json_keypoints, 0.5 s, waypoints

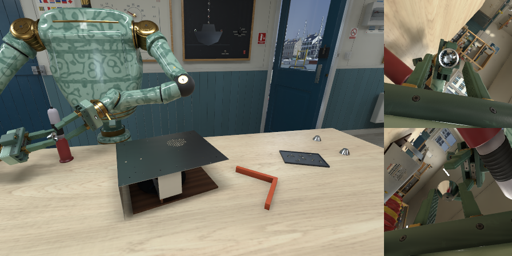R 387 -82 131, -20 97 15, -85 -25 47, 35. L 365 -49 141, 61 -71 -36, 49 -3 87, 52. Base. Camera 1002 308 364, -93 13 -35, 15 99 -1
{"right": {"points": [411.2, -197.8, 112.6, 410.8, -74.8, 117.5, 363.9, -88.4, 143.7]}, "left": {"points": [292.1, 36.2, 184.8, 382.6, -49.4, 172.4, 347.3, -47.6, 110.0]}, "base": [0.0, 0.0, 0.000]}

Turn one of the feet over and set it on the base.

{"right": {"points": [411.3, -197.9, 112.6, 409.9, -75.2, 118.1, 365.1, -88.2, 143.0]}, "left": {"points": [310.5, 17.6, 176.1, 400.2, -68.9, 163.1, 364.7, -66.6, 100.9]}}
